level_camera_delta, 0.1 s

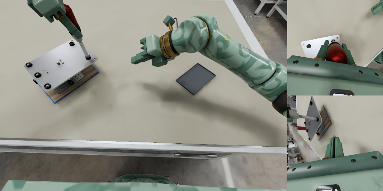R -28 334 338, -75 63 21, 66 65 38, 3. L -212 256 390, 27 96 13, 41 1 -91, 36. Base. Camera 449, 0 86 51, 100 0 0

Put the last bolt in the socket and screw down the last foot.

R481494499515490503497 L500504500499500500464 B500500500
